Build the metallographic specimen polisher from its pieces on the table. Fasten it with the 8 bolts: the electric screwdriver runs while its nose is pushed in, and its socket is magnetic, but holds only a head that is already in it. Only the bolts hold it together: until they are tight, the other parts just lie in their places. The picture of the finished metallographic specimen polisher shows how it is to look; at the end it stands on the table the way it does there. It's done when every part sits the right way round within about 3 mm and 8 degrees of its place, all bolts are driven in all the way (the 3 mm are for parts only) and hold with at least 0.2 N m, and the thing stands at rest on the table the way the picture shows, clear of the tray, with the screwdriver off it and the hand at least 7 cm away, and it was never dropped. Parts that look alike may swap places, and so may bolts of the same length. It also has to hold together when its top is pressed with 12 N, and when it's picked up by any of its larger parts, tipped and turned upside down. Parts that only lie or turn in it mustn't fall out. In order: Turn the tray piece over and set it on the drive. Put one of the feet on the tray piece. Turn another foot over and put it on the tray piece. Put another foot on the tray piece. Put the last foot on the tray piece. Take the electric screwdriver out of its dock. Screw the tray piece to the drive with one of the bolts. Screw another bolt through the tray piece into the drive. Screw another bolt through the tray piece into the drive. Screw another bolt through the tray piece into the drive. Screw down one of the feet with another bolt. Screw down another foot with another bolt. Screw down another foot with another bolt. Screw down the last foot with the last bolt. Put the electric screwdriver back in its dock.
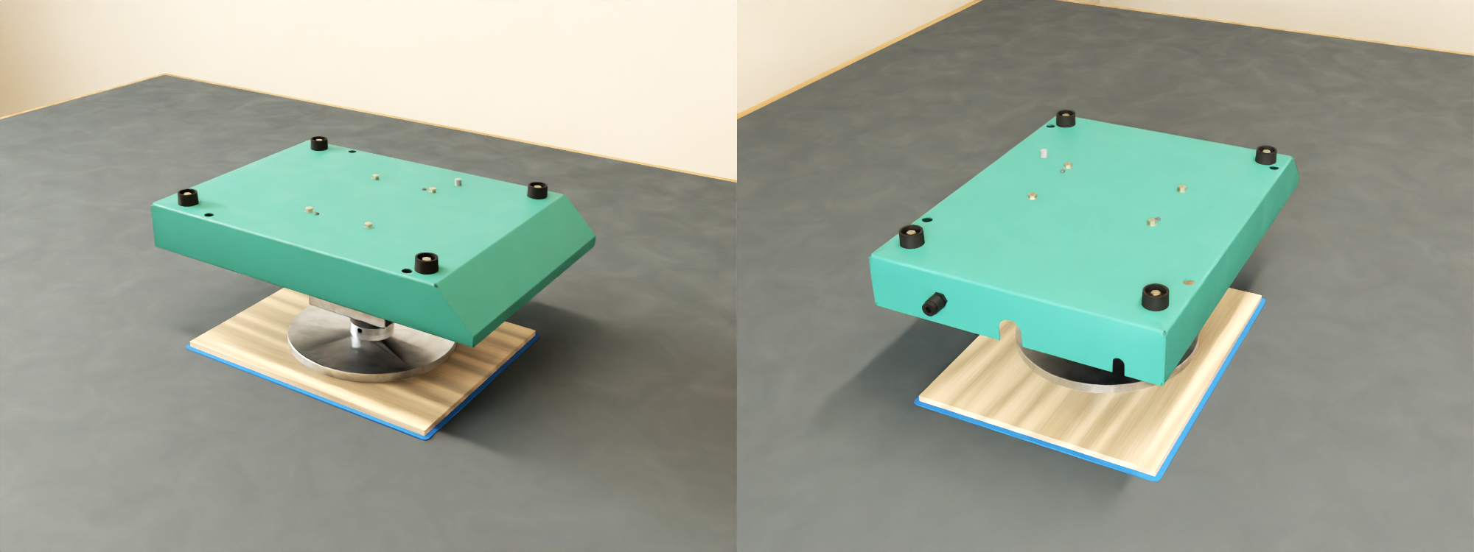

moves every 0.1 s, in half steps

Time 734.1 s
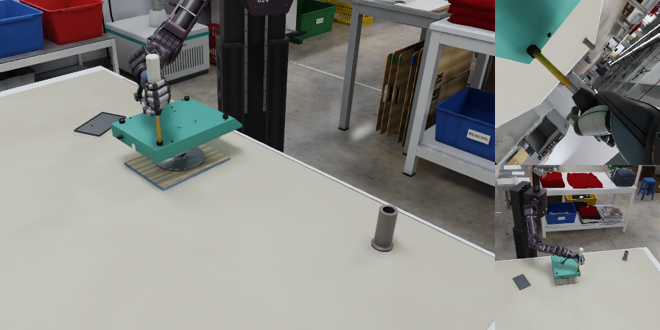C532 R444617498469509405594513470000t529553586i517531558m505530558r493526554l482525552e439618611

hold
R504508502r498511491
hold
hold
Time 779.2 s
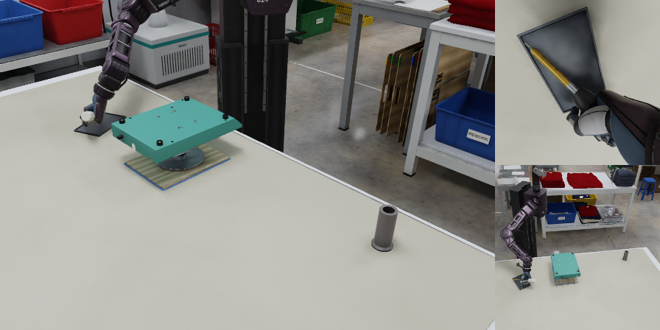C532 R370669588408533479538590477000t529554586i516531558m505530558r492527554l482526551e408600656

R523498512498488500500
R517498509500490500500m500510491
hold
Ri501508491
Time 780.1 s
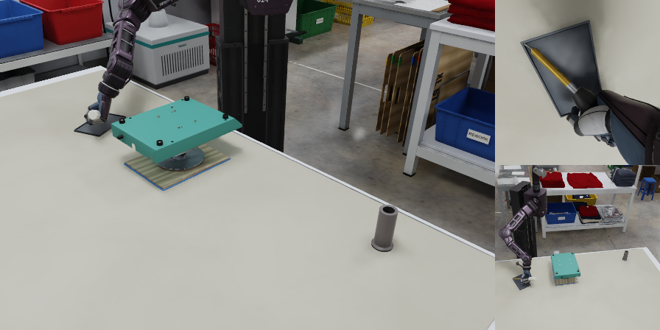C532 R372669589409533475538590479000t529554586i516531558m505530558r492527554l482526551e408599659

hold
hold
Rr499510490
hold
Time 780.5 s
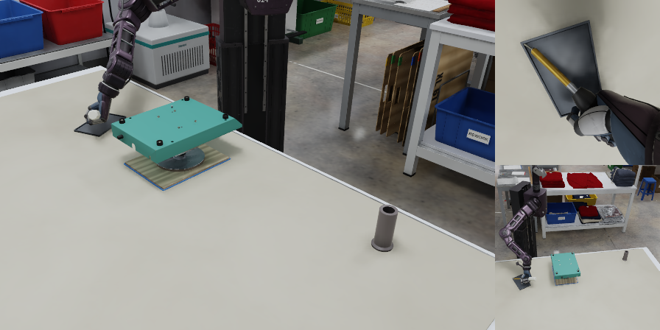C532 R372669589409533475538590479000t529554586i516531558m505530558r492527554l482526551e408599659

hold
Ri502508491
hold
hold
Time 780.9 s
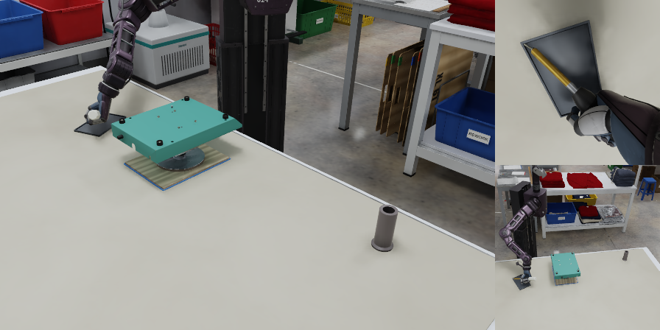C532 R372669589409533475538590479000t529554586i517531558m505530558r492526554l482526551e408599659

hold
Ri501508491
R504498502500498498500
R510500501500492498500
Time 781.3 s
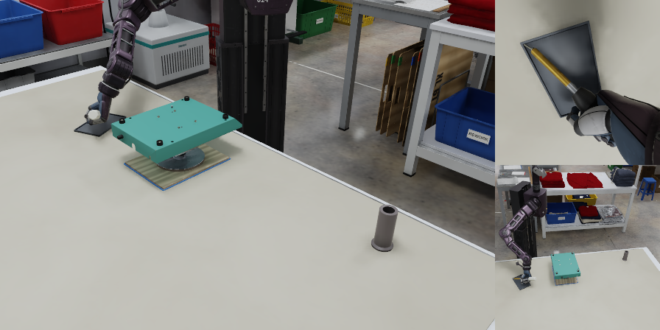C532 R373669589409534474539590479000t530554586i517531558m505530558r492526554l482526551e408599659

R516500503500486500500
R518498504500484500500
R514498505498484500500
R509500505
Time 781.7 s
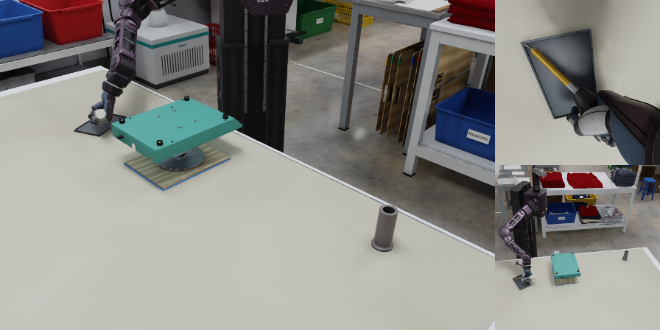C532 R376669589412533465541590483000t530554586i517531558m505530558r492526554l482526551e408598662

R503500506500496500500
R500500504
R500500502
hold
Ri500508491
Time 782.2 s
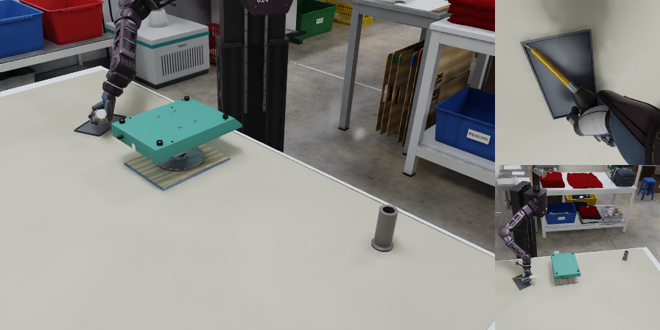C532 R376669589412533465541590483000t530554586i517531558m505530558r492526554l482526551e408598662

hold
hold
Ri501508491
hold
Rr499511491
hold
Rm499510491
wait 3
Rl500508486
hold
R504500502500494498500
R514502501503484490500
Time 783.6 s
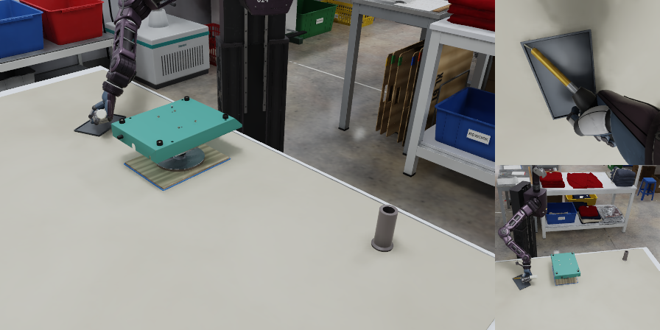C532 R376669589413533465541590484000t529554586i516531558m504530558r492527554l482526551e407598662

R522504500507474483500m500510491e488472499
R522506502506470481500e488472501
R520506504506472479500e488472497
R514506503508478479500e489472487
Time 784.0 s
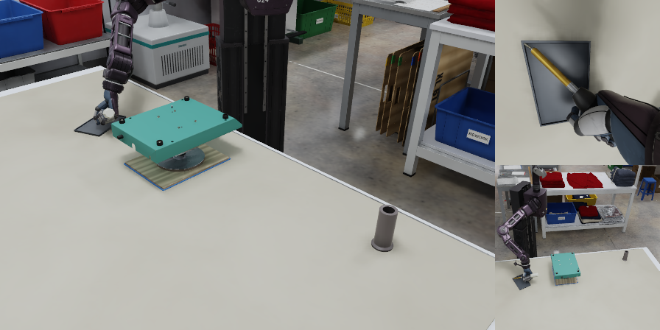C532 R381671589426546451554584497000t529554586i516531558m504530558r492527554l482526551e405592662

R508504499510484481500i502508491e490476481
R506504501508486481500r499510490e492482483
R506504503508486479500m500510491e495488486
R506502503508488479500e499498490
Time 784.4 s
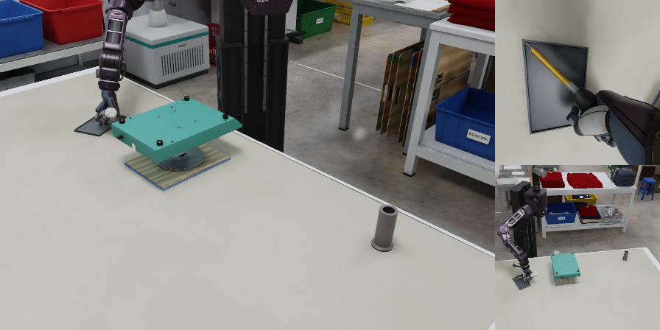C532 R383673588438559448566575508000t530553586i517531558m504530558r493526554l482526551e404588659

R508502501508488479500i501508491e503510494
R508502503506488479500e506518497
R506502503504488482500
R504500504503492490500
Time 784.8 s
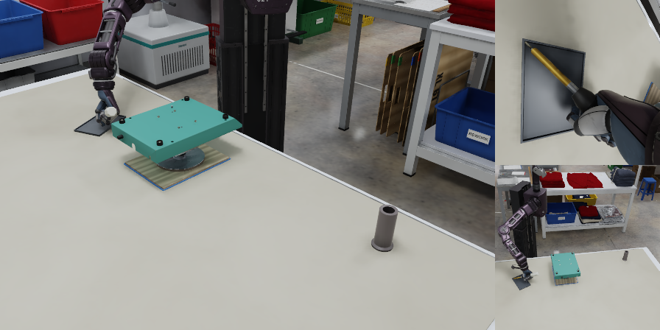C532 R384674588451570448574565517000t530553586i517531558m505530558r493526554l482526551e405591658

R502500504502496496500l500508487
R502500502
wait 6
Ri500508491
hold
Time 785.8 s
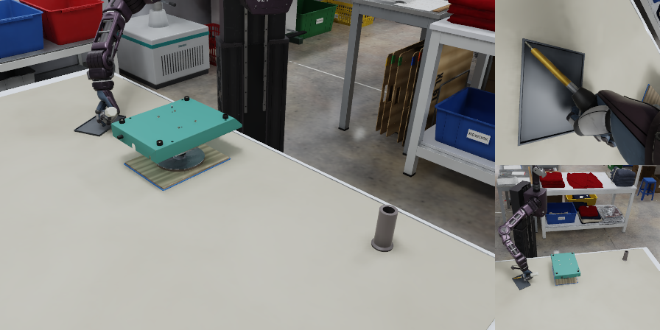C532 R385674588453571448575563518000t530553586i517531558m505530558r493526554l482526551e405591658

hold
Rr498511491
Ri501508491
hold
Rm501510491
R502498502500498498500
R504498500503496490500
R506498499505492484500m500510491
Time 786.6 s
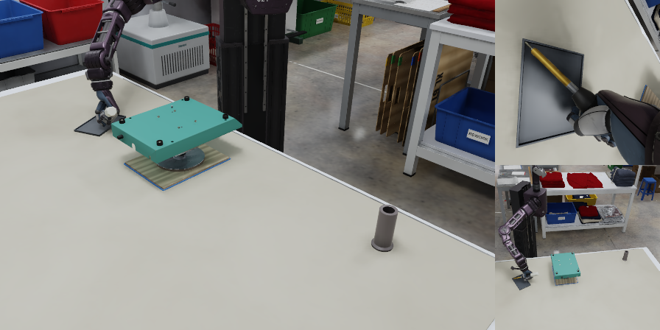C532 R385675588457574449578559521000t529554586i516531558m505530558r492527554l482526551e405591657

R506500501506492479500
R506500503506492479500
R508500501506490479500r499511490
R510500501508488481500
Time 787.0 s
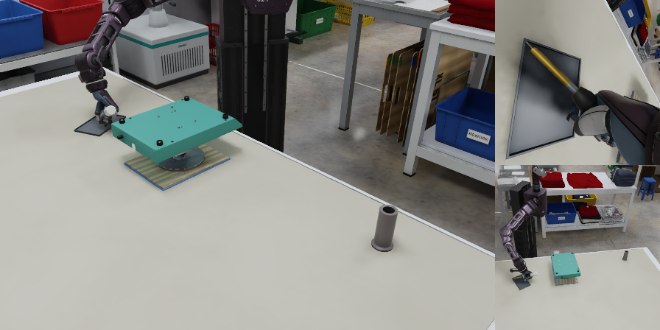C532 R387675589472582450584546529000t529554586i516531558m505530557r492526554l482526551e405594654

R508500503508488481500m499510491
R506500503507490483500
R504500502503494490500
hold
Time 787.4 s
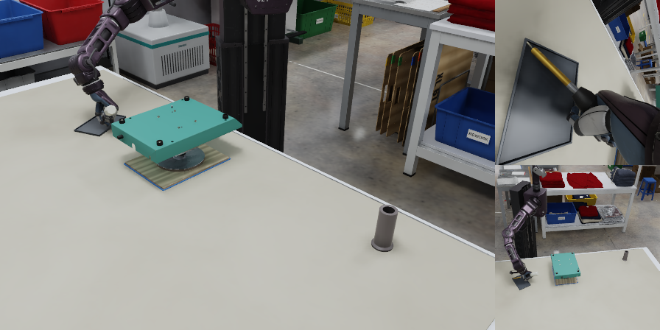C532 R388676589483586453586536536000t529554586i516531558m504530557r492526554l482526551e406596649

Ri502508491
hold
Rr499511491
hold
Ri501508491l501508487
hold
hold
hold
Rm500510492
Rl500508487
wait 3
R504496500
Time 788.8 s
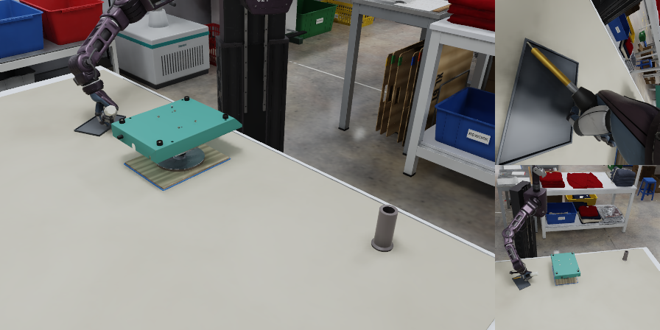C532 R388676589483586453586537536000t530553586i517531558m505530558r492527554l482526551e407596648

R506494495
R505492493
R505492493i500508491
Rr499510490
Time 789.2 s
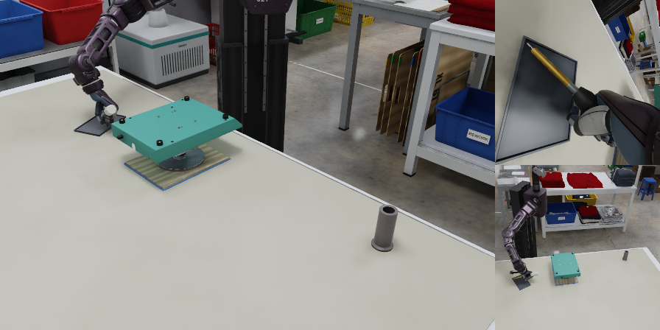C532 R388675588483586452586537536000t530553586i517531558m505530558r492527554l482526551e406595648

hold
R504496500
hold
Ri501508491
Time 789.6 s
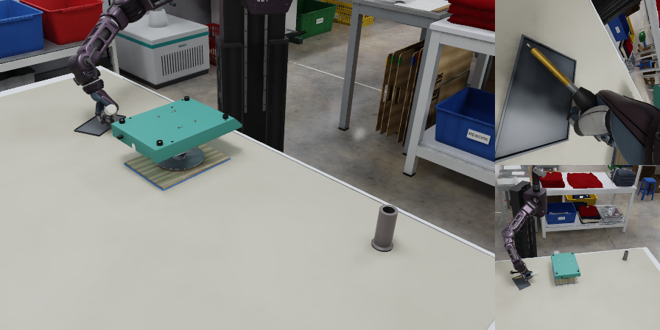C532 R389675588483586452586537536000t529554586i516531558m505530558r492526554l482526551e406595648

hold
hold
Rm499510491
hold
hold
Rm500510491
hold
hold
hold
Rl500508488
hold
Ri502508491
hold
hold
hold
hold
hold
Ri501508491
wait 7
Ri500508491
hold
hold
Rl499508487
hold
hold
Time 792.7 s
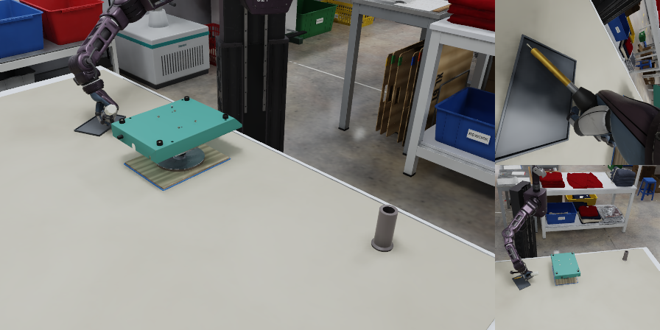C532 R389675588483586452586537536000t529554586i516531558m505530558r492527554l481526551e406595648

Rm500510491l500508487
Ri501508491
hold
hold
hold
Rr498511491
hold
hold
Ri502508491
hold
hold
Rr499511491
Rl501508487
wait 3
Ri501508491r499510490
hold
hold
R502486500
R504468498
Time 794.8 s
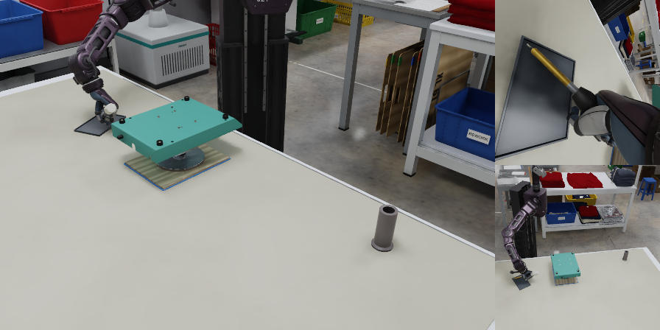C532 R389674588483586452586537536000t530553586i517531558m505530558r492527554l482526552e406595649

R513448491492500499500i500508491l500508486
R526432482480498496500
R540426474473496492500
R549424469469494489500
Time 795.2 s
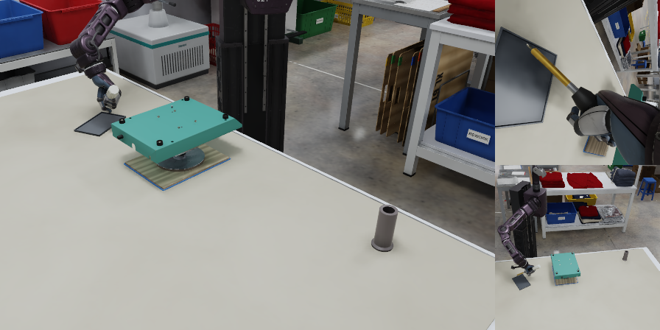C532 R395659583487578439587539531000t529554586i516531558m505530558r492526554l482526551e404590656

R559424467469490487500
R563428466470486485500
R567432464472486480500
R569436466474486480500r499511492l499508488
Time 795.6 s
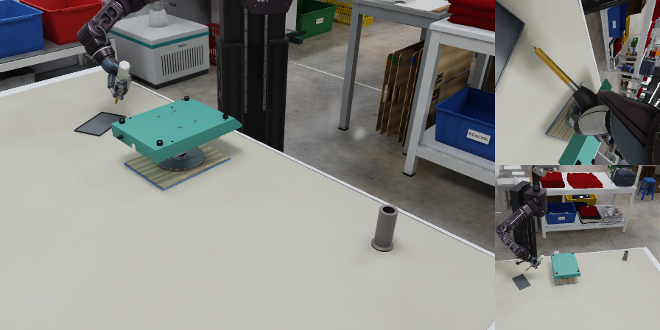C532 R406645576500566425588536531000t529554586i516531557m505530556r493526552l482525550e405591662

R573436465474484480500i501507492
R575438465476482482500l499508489
R577440467478482482500m499510493r498511493
R579440467480482482500
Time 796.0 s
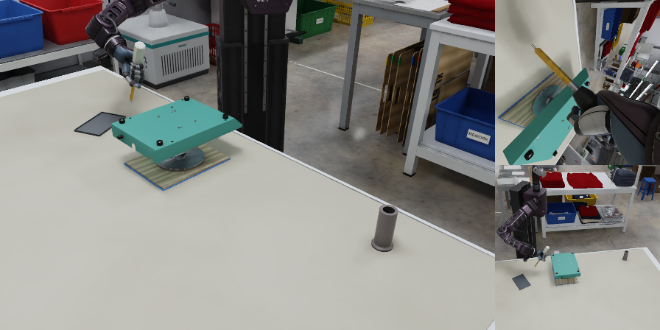C532 R425630567519548415588529537000t529554586i517531557m505530556r493526553l482525550e406595660

R578444469482482484500
R579444469483480486500
R581448469485480487500
R585448468487480487500
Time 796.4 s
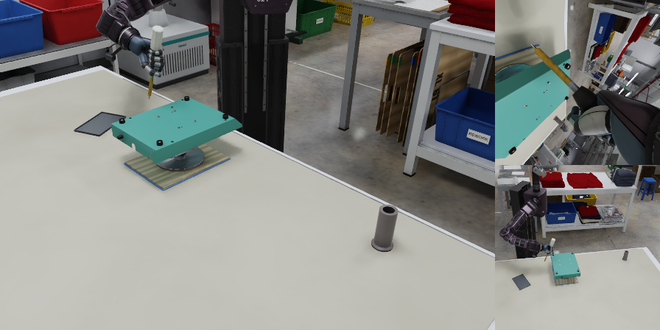C532 R442618560536535413585525545000t529554586i517531557m505530556r493526553l482525550e407596654

R585452468489480489500r498511493l500509490
R587454468489478491500m499510494
R589458468491478491500
R591462468493478491500
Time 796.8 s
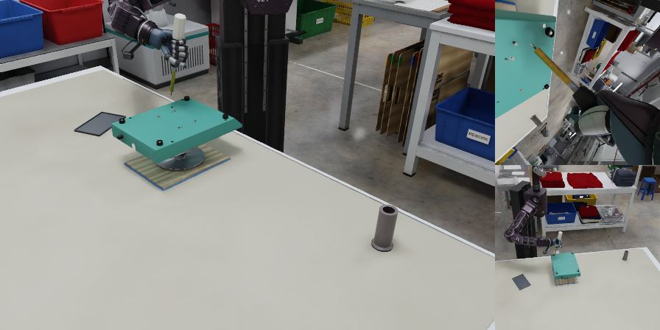C532 R461609553551525418579523557000t529554586i517532557m504530557r492527553l482526551e407594641

R591466468493480491500m500510493
R593470467493480491500e521502426
R593480467495482488500
R593490467497482486500
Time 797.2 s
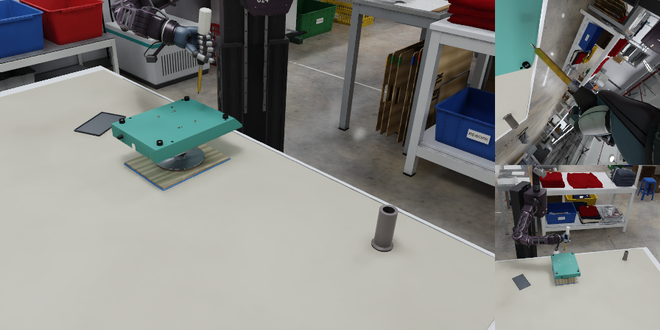C532 R481603546564516425572520566000t529554586i517532557m505530557r492527553l482526551e411594626

R584508472499480484500l500508490
R567528482498480482500
R543538492499486486500i500507491
R520536498501494494500m499510493
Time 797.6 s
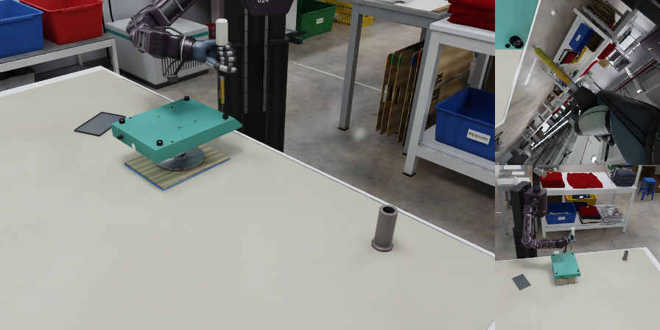C532 R493608542574508433566513574000t529554586i517532557m505530557r492527553l482526551e423606616

R504524502
hold
hold
hold
R502498502
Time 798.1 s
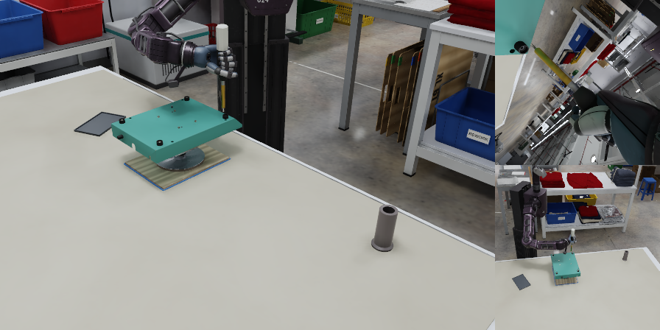C532 R494611542574508433566512574000t529554586i517532557m504530557r492527553l482526551e424607616

Rl499508490
Ri501506490
hold
hold
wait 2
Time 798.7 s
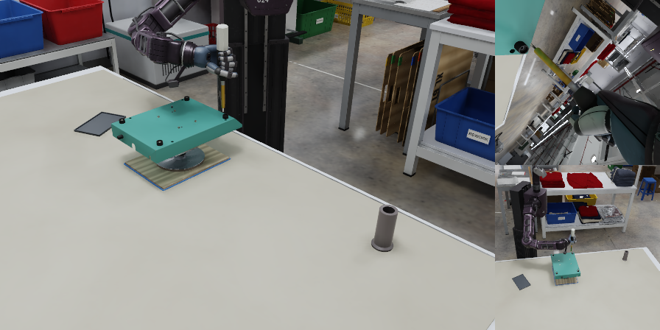C532 R494611542574508433566513574000t529554586i517532557m504530557r492527553l481526551e424607616

Rm500510493
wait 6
Rl500508489
hold
hold
hold
hold
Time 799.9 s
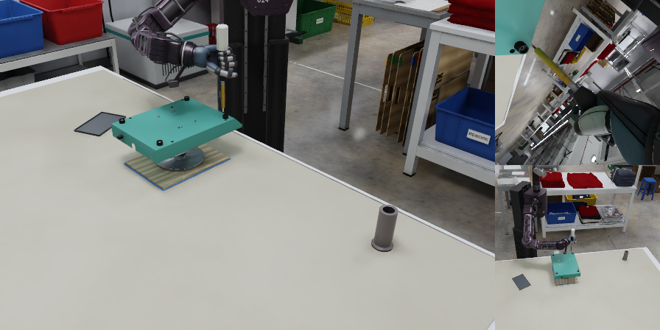C532 R494611542574508433566513574000t529554586i517532557m505530557r492527553l482526551e424607616

Ri500506490
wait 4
Rm499510492
hold
R502498500
